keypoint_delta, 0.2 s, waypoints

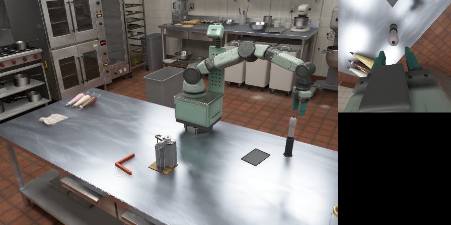R 655 672 1380, -1 100 0, -13 0 99, 55. Camera 947, -2 43 90, 100 4 0

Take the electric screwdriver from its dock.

R495509499496501500497501500
